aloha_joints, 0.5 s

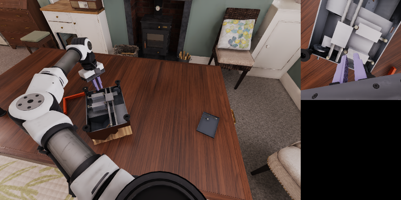R joints -70 95 95 62 79 92 122, 737 391 177, -6 -7 -100, -91 41 3, 13. Torso joints 656. Base. Head 11 48. Camera 247 15 686, 66 13 -74, 19 -98 0
[-1.213, 1.662, 1.655, 1.084, 1.386, 1.610, 2.129, 0.12, 0.656, 0.000, 0.000, 0.000, 0.189, 0.839]

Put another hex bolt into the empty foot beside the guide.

[-1.265, 1.644, 1.610, 1.399, 1.246, 1.532, 1.299, 0.12, 0.656, 0.000, 0.000, 0.000, 0.188, 0.839]
